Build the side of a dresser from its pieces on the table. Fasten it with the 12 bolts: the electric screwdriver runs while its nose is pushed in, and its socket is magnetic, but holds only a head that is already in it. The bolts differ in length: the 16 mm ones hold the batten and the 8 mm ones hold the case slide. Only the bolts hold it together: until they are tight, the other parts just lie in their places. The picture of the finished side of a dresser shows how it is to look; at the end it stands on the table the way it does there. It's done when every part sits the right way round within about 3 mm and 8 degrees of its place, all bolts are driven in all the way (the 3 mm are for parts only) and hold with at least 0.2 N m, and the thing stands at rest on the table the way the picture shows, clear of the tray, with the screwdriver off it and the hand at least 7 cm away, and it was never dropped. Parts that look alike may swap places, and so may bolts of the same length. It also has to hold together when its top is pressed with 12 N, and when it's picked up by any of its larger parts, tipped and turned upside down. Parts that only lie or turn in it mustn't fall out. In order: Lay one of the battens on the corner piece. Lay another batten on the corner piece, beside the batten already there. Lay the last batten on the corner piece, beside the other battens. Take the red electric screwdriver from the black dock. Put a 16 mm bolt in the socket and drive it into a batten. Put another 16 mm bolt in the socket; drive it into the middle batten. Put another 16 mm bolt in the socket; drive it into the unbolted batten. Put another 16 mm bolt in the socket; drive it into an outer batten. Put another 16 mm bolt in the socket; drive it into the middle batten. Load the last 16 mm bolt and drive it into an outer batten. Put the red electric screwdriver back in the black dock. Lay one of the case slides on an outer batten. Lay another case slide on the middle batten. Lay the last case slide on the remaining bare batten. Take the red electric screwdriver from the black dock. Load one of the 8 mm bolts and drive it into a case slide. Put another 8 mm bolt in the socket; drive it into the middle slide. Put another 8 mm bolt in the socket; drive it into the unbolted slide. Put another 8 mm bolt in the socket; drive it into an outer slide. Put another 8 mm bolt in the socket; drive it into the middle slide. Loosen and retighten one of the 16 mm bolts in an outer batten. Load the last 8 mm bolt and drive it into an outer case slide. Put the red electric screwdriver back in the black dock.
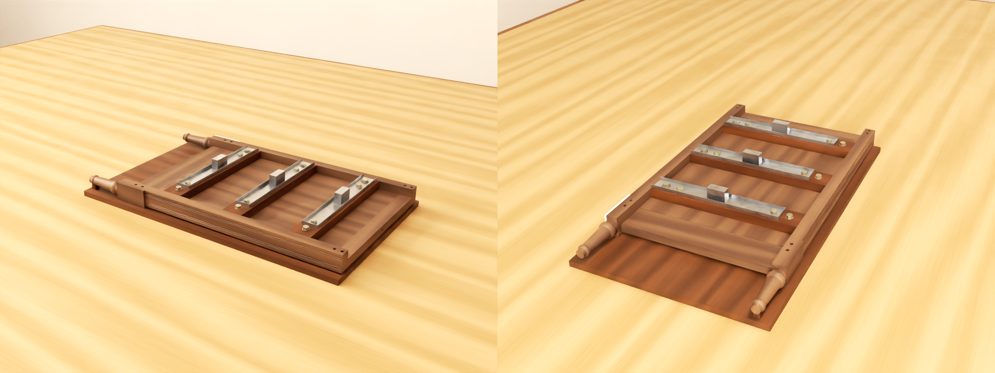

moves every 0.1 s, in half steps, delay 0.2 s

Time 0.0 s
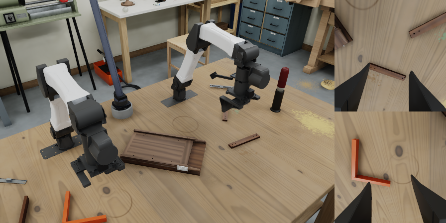C535 R438666403499600497581502558075 L559665490500600498579501562075

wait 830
E502500
E510500
E517500
E517500
hold
hold
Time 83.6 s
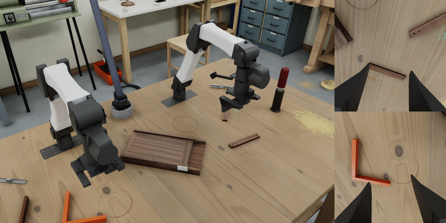C535 R438666403499600497581502558075 L559665490500600498579501562075

hold
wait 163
L500500503
L503502511500508500500
L506504525500516500491
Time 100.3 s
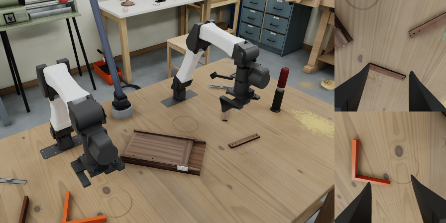C535 R438666403499600497581502558075 L559665490500600498579501562075

L513508544500530500500
L518514562500542500484
L522520583500556500500
L523526600501566499490
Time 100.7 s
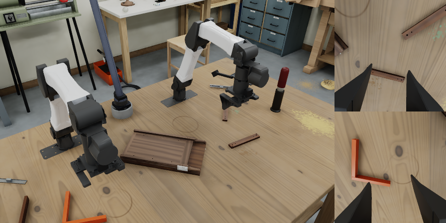C535 R438666403499600497581502558075 L560666496500600498586501551058

L517532606501572499500
L511540603501572499494
L506548583500562500500
L501554562500548500500
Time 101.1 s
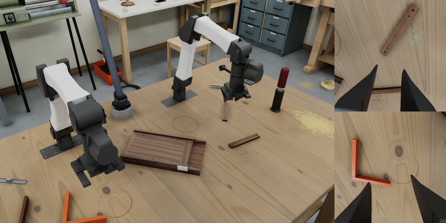C535 R438666403499600497581502558075 L564671515501600498599499510041

L499554541500532500500
L498550523501518501500
L497540511
L496528504
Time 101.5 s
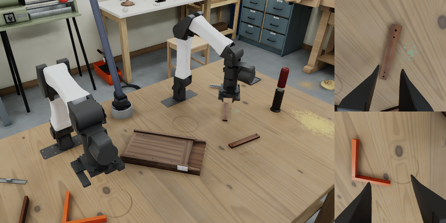C535 R438666403499600497581502558075 L565681526501600498598498481041

L497516500
L500508500
hold
hold
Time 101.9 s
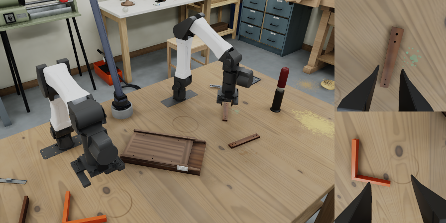C535 R438666403499600497581502558075 L564686527501600498598499480041

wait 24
L500502500
L500506500
L499512499500502500497
L499520496499502499507
L499528496499502499497
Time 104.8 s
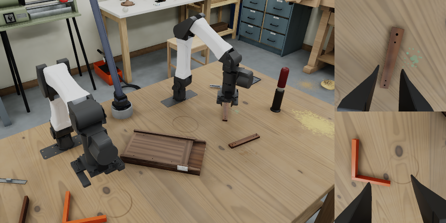C535 R438666403499600497581502558075 L564687527501600499598499480041

L500532494
L499532496
L500526497499500501500
L500518497
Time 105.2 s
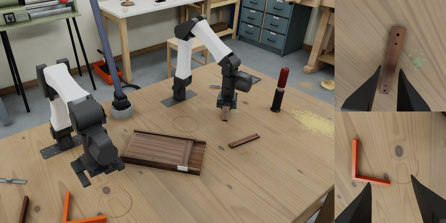C535 R438666403499600497581502558075 L564692526502600498598498479035

L500510497
hold
L499502499
L499502499500500500494
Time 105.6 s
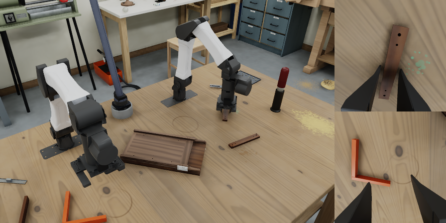C535 R438666403499600497581502558075 L564695526501600498598498478035

hold
L500502500500500500494
L501502499499500499494
L501502499499500499494
L501502499499500499494
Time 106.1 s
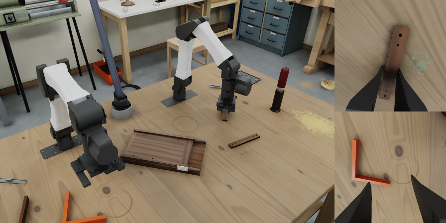C535 R438666403499600497581502558075 L564695526501600498598499479027

hold
hold
L503502497500500500494
hold
L504502499
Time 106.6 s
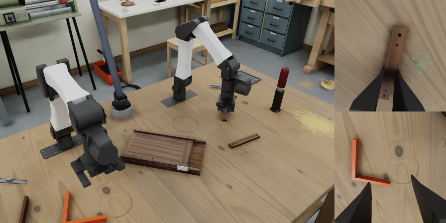C535 R438666403499600497581502558075 L564695526501600498598499479021

hold
L503502497
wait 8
L503500497
L501496496
L501486496
L500472494
L498458487
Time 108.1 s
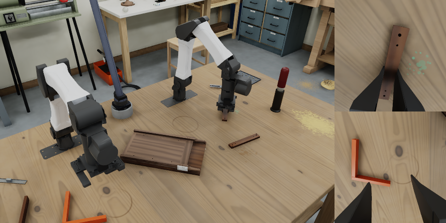C535 R438666403499600497581502558075 L564694526501600498598499479021

L497446475
L494446455
L492452434
L487466418501500501500
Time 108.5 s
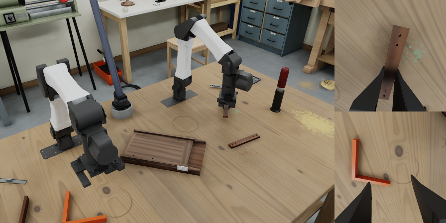C535 R438666403499600497581502558075 L563686522501600497598499478021

L484476410
L475484408
L460486406501500499500
L449486403
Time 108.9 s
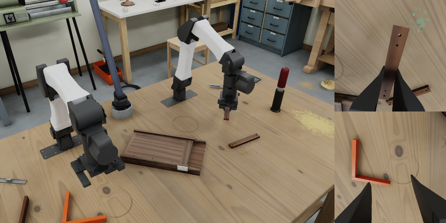C535 R438666403499600497581502558075 L561680506500600498598499478021

L443488403501500499500
L436490405501502499500
L426492409
L418496412
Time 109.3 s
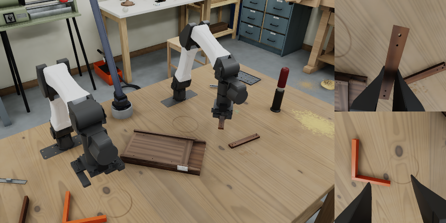C535 R438666403499600497581502558075 L551677488501600498597499477021

L415498423500500497500
L413500432
L404500438
L394502439
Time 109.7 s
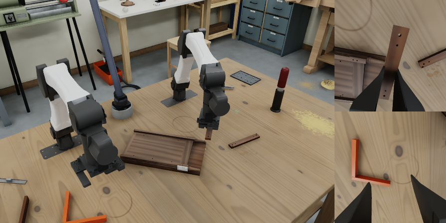C535 R438666403499600497581502558075 L536677472502600498597498476021

L390506444
L396508452
L406510465500500497500
L426508478
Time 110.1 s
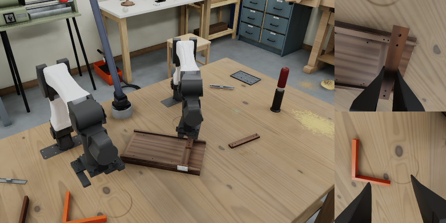C535 R438666403499600497581502558075 L516678460502600499597498476021

L446504487
L465502493
hold
hold
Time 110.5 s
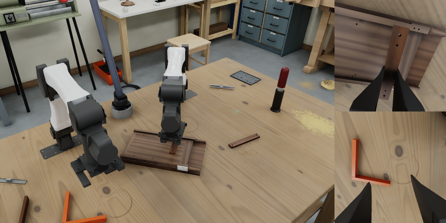C535 R438666403499600497581502558075 L502679456503600499597497476021

hold
L501500501501500499500
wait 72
L504508501503500500500
L507518501506500503500
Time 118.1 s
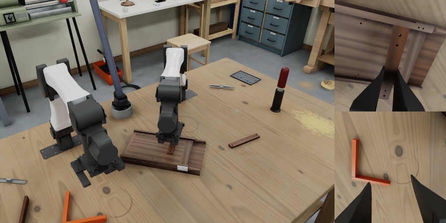C535 R438666403499600497581502558075 L501679456503600499597497476021

L507528501510500501500
L507532501513500501500
L504524501
L504512501504500501500
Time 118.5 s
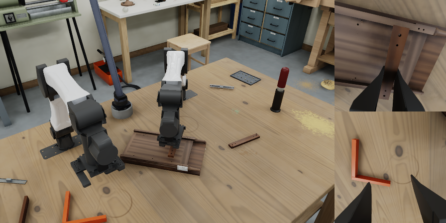C535 R438666403499600497581502558075 L502683456502600503597499476021

L501504501
hold
L500502500
hold
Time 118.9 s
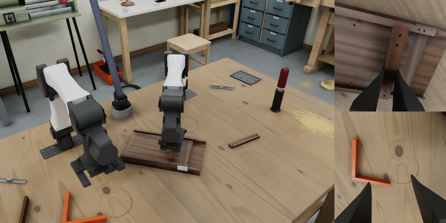C535 R438666403499600497581502558075 L503685456502600506597500477021

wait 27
L497504500
L496510499
L496512496500500503500
L496512496
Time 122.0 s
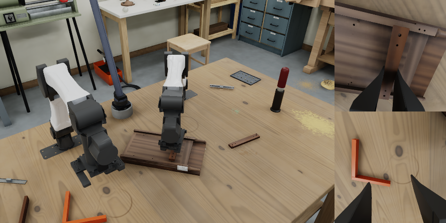C535 R438666403499600497581502558075 L503685456502600506597500477021

L496508496
hold
L499502496499500501500
L499504496496500501500
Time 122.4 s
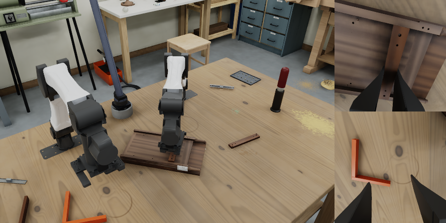C535 R438666403499600497581502558075 L502687455501600506597501477021

L497508497493500502500
L500508497490500502500
L500506497490500502500
L497506497492500503500
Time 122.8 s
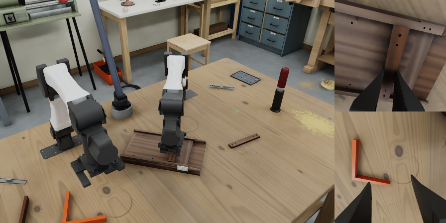C535 R438666403499600497581502558075 L502688455501600504597500477021

L497508497494500503500
L497506497496502501500
L500504497
L504504499
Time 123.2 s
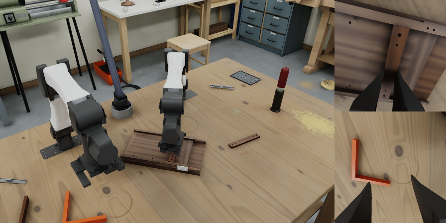C535 R438666403499600497581502558075 L502690455500600500597500477021

L503504497499500501500
L500506497
L499506496
L499508496
